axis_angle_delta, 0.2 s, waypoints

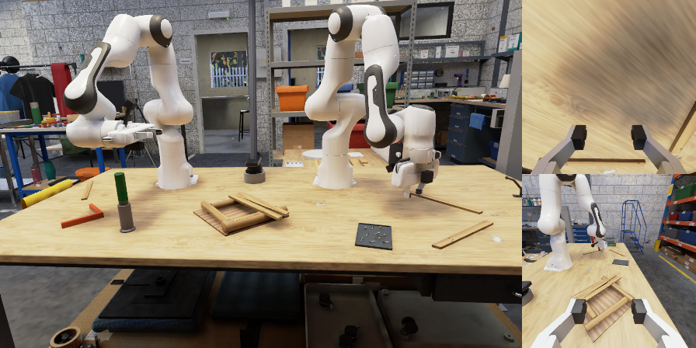R 450 -258 295, 1 100 0, 100 -1 0, 50. L 366 585 68, 0 -1 -100, -61 79 -1, 50. Camera 1460 198 436, -96 -11 -26, -10 99 -4

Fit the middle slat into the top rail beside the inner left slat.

right position: 0.0 0.0 0.0; rotation: -0.23 -0.37 0.90 0.1
left position: -3.6 3.8 -0.3; rotation: 0.77 0.42 -0.48 0.5
